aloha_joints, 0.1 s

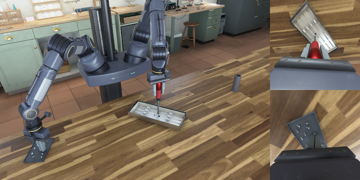R joints 20 62 -50 77 46 41 -31, 415 -567 15, 4 -3 -100, 70 72 0, 2. L joints -27 49 -12 93 -14 46 20, 487 60 163, 0 0 -100, -16 -99 0, 35. Torso joints 563. Base. Camera 1233 -435 742, -76 37 -53, 46 89 -6
[-0.470, 0.848, -0.208, 1.627, -0.249, 0.800, 0.344, 0.32, 0.352, 1.089, -0.871, 1.347, 0.795, 0.714, -0.536, 0.02, 0.563, 0.000, 0.000, 0.000]

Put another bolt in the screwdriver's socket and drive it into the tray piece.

[-0.470, 0.847, -0.208, 1.626, -0.249, 0.802, 0.343, 0.23, 0.353, 1.091, -0.869, 1.347, 0.796, 0.713, -0.536, 0.00, 0.563, 0.000, 0.000, 0.000]
